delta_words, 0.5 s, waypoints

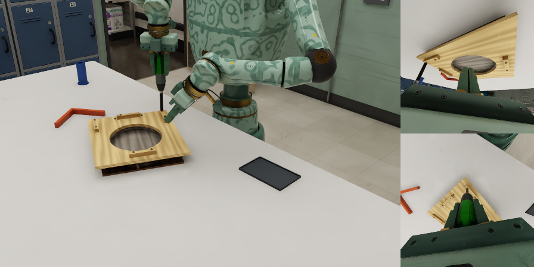R -130 439 1289, -1 100 1, 98 1 -19, 30. L -92 529 1121, -56 80 22, -39 -2 -92, 1. Base. Camera 1402, 0 46 89, 100 0 0

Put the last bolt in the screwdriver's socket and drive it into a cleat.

R right 1 down 5 tipaway 0 close 15 L left 81 up 11 away 35 tipnear 6 cw 11 tipleft 12 close 1 B500500500
